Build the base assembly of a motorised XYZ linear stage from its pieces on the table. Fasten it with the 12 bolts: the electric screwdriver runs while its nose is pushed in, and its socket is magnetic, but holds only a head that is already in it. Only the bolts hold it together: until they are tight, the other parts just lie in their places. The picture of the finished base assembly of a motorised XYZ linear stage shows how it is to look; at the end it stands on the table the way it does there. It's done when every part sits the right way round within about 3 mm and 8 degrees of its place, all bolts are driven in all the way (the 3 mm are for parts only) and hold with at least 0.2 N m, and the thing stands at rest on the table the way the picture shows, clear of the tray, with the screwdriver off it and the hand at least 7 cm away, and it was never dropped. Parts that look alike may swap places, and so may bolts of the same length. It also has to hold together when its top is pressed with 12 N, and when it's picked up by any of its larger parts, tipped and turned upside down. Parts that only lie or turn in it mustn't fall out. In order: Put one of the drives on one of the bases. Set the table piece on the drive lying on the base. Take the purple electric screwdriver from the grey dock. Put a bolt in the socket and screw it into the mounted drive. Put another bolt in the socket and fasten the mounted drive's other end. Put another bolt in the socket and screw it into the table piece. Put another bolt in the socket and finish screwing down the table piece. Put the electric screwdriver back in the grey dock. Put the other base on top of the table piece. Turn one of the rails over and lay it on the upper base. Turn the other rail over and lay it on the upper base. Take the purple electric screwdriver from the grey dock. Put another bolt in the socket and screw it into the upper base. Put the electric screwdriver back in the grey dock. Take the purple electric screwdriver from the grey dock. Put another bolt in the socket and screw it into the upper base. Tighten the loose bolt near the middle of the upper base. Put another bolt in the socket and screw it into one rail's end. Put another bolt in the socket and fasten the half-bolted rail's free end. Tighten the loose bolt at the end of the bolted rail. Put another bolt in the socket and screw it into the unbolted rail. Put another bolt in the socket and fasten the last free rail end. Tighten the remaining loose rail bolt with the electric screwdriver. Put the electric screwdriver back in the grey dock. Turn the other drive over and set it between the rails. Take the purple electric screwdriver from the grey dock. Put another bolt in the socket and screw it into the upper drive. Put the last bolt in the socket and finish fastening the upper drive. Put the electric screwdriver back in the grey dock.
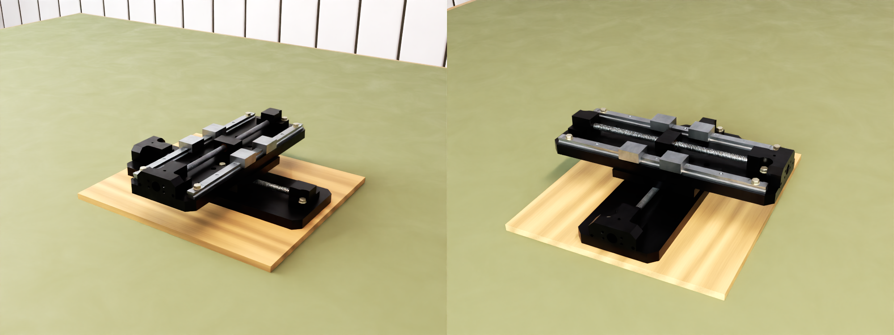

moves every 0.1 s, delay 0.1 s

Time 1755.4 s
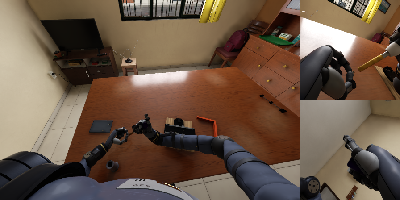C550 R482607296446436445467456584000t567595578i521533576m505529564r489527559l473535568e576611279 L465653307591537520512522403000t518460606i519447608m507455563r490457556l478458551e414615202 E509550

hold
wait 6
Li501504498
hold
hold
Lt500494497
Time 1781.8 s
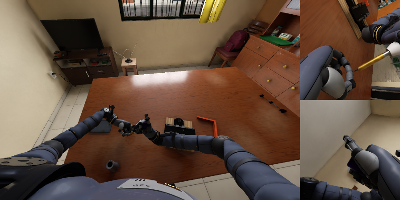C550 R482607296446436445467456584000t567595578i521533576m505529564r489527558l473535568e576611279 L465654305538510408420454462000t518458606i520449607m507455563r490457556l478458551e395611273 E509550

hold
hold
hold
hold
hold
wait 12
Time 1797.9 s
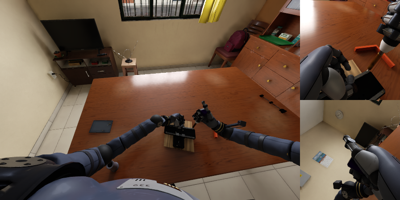C550 R556613319406473481484488598000t567595578i521533575m505529564r489527558l473535568e628576256 L555655326572561468459500409003t517466606i518440608m506456574r490460566l478461560e443628274 E509550

hold
R499501500
hold
R500500500
hold
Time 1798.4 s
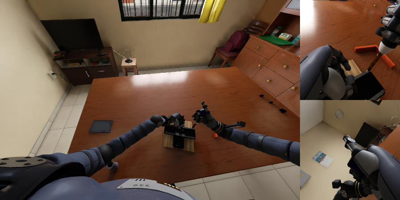C550 R556614319406473481484488598000t567595578i521533575m505529564r489527558l473535568e628576256 L555655326572561468459500409003t517466606i518440608m506456574r490460566l478461560e443628274 E509550

R501500500
hold
hold
R498500500
hold
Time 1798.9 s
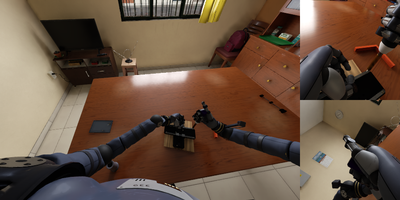C550 R556614319406473481484488598000t567595578i521533575m505529564r489527558l473535568e628576256 L555655326572561468459500409003t517466606i518440608m506456574r490460566l478461560e443628274 E509550

R498499499
R498499499
R498500500
R499500500
R501499500
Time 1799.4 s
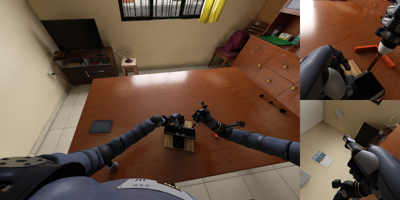C550 R555614319406473481484488598000t567595578i521533575m505529564r489527558l473535568e627576256 L555655326572561468459500409003t517466606i518440608m506456574r490460566l478461560e443628274 E509550

R501500500
hold
hold
R500500500
hold
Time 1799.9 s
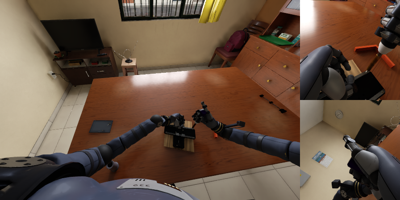C550 R556615319405474481484488598000t567595578i521533575m505529564r489527558l473535568e628576256 L555655326572561468459500409003t517466606i518440608m506456574r490460566l478461560e443628274 E509550

hold
hold
hold
hold
R500497500
R500495500
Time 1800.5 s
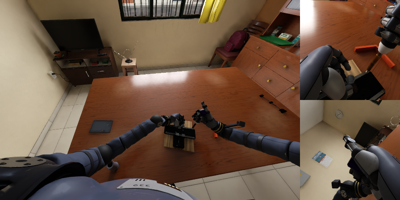C550 R556615319405474481484488598000t567595578i521533575m505529564r489527558l473535568e628576256 L555655326572561468459500409003t517466606i518440608m506456574r490460566l478461560e443628274 E509550

hold
hold
hold
hold
hold
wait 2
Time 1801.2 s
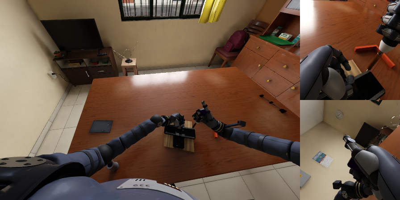C550 R556613319406473481484488598000t567595578i521533575m505529564r489527558l473535568e628576256 L555655326572561468459500409003t517466606i518440608m506456574r490460566l478461560e443628274 E509550

hold
hold
hold
hold
hold
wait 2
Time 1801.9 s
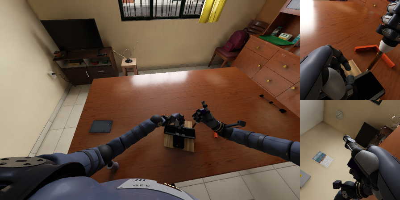C550 R556613319406473481484488598000t567595578i521533575m505529564r489527558l473535568e628576256 L555655326572561468459500409003t517466606i518440608m506456574r490460566l478461560e443628274 E509550

hold
hold
hold
hold
hold
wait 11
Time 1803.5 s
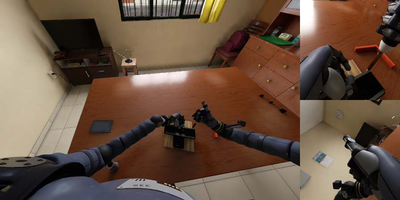C550 R556613319406473481484488598000t567595578i521533575m505529564r489527558l473535568e628576256 L555655326572561468459500409003t517466606i518440608m506456574r490460566l478461560e443628274 E509550

hold
hold
hold
hold
hold
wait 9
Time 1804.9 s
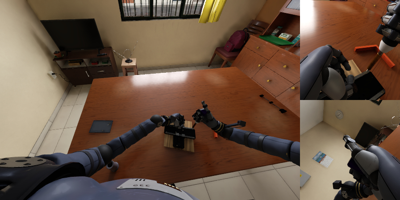C550 R556613319406473481484488598000t567595578i521533575m505529564r489527558l473535568e628576256 L555655326572561468459500409003t517466606i518440608m506456574r490460566l478461560e443628274 E509550

hold
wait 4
R500500499
R500501499
hold
R500501500
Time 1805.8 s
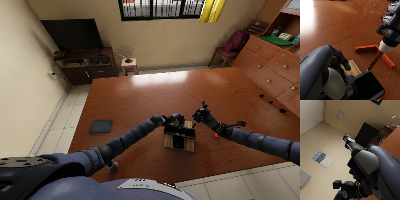C550 R556614319406473481484488598000t567595578i521533575m505529564r489527558l473535568e628576256 L555655326572561468459500409003t517466606i518440608m506456574r490460566l478461560e443628274 E509550

R500501500
R499501499
hold
hold
R498499500
